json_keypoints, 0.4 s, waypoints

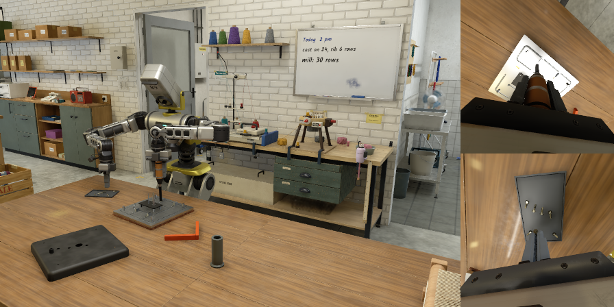R 406 -133 55, 5 1 -100, -82 -57 -5, 3. L 366 201 158, 0 0 -100, -36 93 1, 36. Base. Camera 1593 1381 666, -82 -52 -24, -54 84 0
{"right": {"points": [400.0, -134.2, 175.1, 415.6, -126.3, 55.8, 396.9, -139.2, 54.7]}, "left": {"points": [366.3, 200.9, 277.6, 355.7, 227.4, 157.8, 375.7, 175.4, 157.5]}, "base": [0.0, 0.0, 0.000]}

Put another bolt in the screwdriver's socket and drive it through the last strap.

{"right": {"points": [386.5, -121.1, 179.8, 421.6, -106.3, 65.5, 408.0, -120.9, 61.3]}, "left": {"points": [365.7, 201.7, 273.1, 361.8, 211.2, 153.1, 369.0, 192.5, 153.1]}, "base": [-0.1, 0.0, 0.000]}
